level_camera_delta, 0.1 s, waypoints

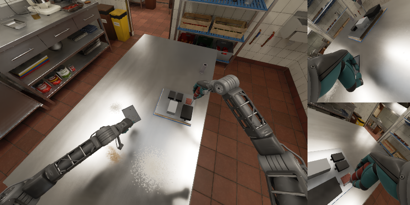R 285 547 402, -1 100 -3, -20 2 98, 27, tips 16 24 124, 24 65 126, 7 66 126, -10 43 55. L -169 686 216, -11 99 11, -60 2 -80, 2, tips 17 -34 107, 19 -59 108, 6 -43 74, -10 -40 66. Base. Head 1 58. Camera 1478, 0 85 52, 100 0 0

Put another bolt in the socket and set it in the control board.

R500498501500500500485t504531489i497485495m499485494r500499500 L500500519499464497501t500500500i500500500m500500500r500500500 E503501
